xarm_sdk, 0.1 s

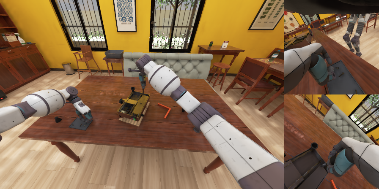R 911 -10 221, -6 -9 -99, 100 0 -6, 22, tips 21 31 152, 33 75 154, 8 74 154. L 675 443 29, -27 0 -96, 29 95 -8, 2, tips 24 -42 133, 27 -74 136, 9 -55 92. Base. Head 0 38. Camera 217 0 662, 79 0 -62, 0 -100 0
right.set_servo_cartesian([911.0, -10.3, 220.5, -176.5, 5.1, 90.5])
right.set_gripper_position(160)
right.move_thumb(21.3, 31.4, 152.3)
right.move_index(33.4, 74.8, 153.6)
right.move_middle(8.4, 73.5, 153.6)
left.set_servo_cartesian([674.8, 443.3, 29.2, -175.0, -14.9, 161.9])
left.set_gripper_position(13)
left.move_thumb(23.9, -42.2, 132.8)
left.move_index(26.6, -74.3, 135.5)
left.move_middle(9.0, -54.5, 92.3)
base.move(0.0, 0.0, 0.0)
head.move(0.0, 38.0)

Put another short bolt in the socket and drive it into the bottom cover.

right.set_servo_cartesian([910.4, -12.8, 218.9, -176.5, 5.1, 90.5])
right.set_gripper_position(53)
right.move_thumb(22.6, 51.6, 146.4)
right.move_index(31.7, 61.9, 148.7)
right.move_middle(8.8, 68.1, 151.5)
left.set_servo_cartesian([674.4, 443.2, 29.3, -175.0, -14.9, 161.9])
left.set_gripper_position(11)
left.move_thumb(23.8, -42.0, 132.9)
left.move_index(26.5, -74.4, 135.6)
left.move_middle(9.0, -54.6, 92.5)
base.move(0.0, 0.2, 0.0)
head.move(-0.1, 38.2)
